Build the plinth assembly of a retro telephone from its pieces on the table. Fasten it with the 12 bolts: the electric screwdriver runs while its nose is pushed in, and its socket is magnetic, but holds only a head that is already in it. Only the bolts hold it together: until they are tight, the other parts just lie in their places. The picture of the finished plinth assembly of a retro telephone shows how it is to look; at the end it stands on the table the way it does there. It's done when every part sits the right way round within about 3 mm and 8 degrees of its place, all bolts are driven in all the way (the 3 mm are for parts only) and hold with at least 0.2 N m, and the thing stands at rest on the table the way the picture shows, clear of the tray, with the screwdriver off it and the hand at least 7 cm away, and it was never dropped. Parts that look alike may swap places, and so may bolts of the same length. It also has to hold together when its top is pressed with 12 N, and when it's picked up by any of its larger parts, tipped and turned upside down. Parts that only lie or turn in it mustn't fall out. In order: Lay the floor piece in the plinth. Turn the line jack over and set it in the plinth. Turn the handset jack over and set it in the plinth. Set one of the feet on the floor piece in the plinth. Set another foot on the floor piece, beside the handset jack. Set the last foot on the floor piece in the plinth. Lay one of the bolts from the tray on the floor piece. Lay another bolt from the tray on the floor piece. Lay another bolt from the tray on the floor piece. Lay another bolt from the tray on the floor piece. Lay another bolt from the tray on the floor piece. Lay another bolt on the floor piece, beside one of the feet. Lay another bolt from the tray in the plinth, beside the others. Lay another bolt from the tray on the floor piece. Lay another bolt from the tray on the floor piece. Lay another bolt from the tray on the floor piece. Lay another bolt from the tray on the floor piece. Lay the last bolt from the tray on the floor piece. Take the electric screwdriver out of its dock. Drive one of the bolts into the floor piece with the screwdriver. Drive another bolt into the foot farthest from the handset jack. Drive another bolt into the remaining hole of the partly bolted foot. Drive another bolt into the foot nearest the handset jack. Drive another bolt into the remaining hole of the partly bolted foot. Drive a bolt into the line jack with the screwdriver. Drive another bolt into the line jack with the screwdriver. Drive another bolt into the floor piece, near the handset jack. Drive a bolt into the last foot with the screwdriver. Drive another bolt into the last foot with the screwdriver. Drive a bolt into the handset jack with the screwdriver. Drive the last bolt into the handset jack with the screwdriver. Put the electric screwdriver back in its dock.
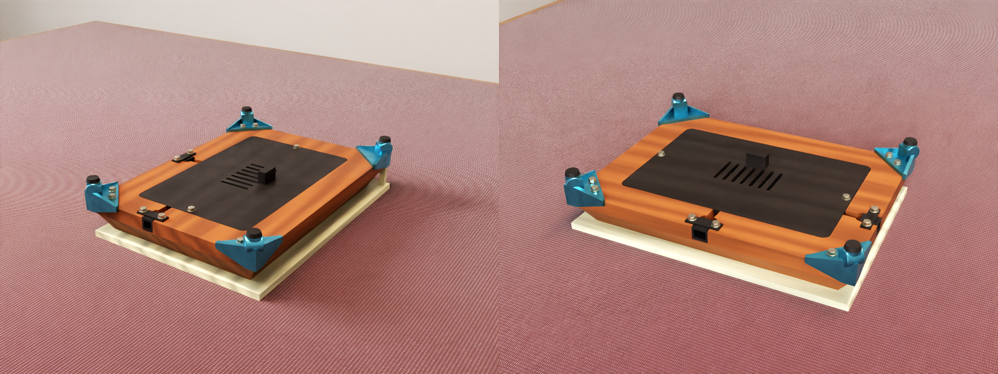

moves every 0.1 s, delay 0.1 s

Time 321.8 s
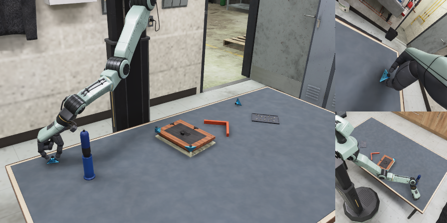C525 R376690548497600506403499476013t519534649i520579650m508552589r487549580e441618634

hold
R500500500
hold
Rt500502500i500501501
Rt500505500i500497501
Rt500506500i500495500
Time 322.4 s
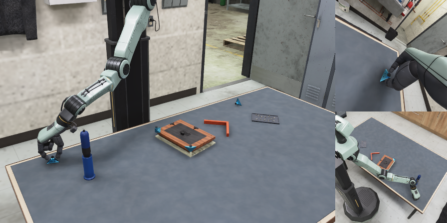C525 R376691548497600506403499476013t519534649i520580650m508552589r487549580e441618634

Rt500506500i501493500
Rt500505500i501493500
Rt500505500i501494500
Rt500500499i501493500
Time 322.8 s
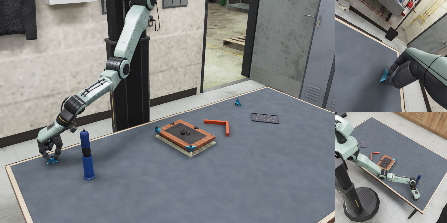C525 R376691548497600506403499476003t519541649i521573651m508552589r487549580e441618634

Rt501504498i501495498r500500499
Rt501508497i501492497m500500497r500500497
Rt501510497m500499496r500500496
Rt501509498m500500496r500500496
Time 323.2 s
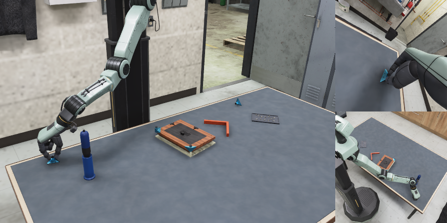C525 R376691548497600506403499476001t519541648i522570650m508552589r487549579e441618634

Rm500500496r500500497
Rt501508498m500500496r500500497
Rm500500496r500500497
Rm500500496r500501497
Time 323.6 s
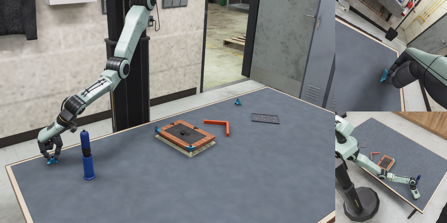C525 R376691548497600506403499476000t519542649i521570650m508552583r487549574e441618634

Rm500500496r500501497
Rm500500496r500501497
Rm500501497r500501497
hold
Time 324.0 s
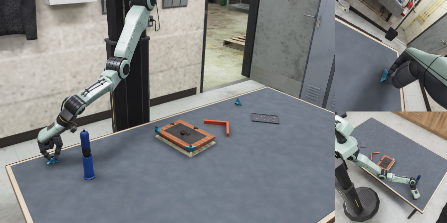C525 R376691548497600506403499476000t519542649i521570650m508552578r487550570e441618634

Rm500501499r500502499
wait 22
Rt502508498
hold
hold
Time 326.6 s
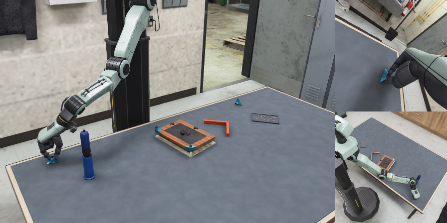C525 R376691548497600506403499476001t519542649i521570650m508554576r487552568e441618634

hold
hold
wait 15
R500497500
R500494500
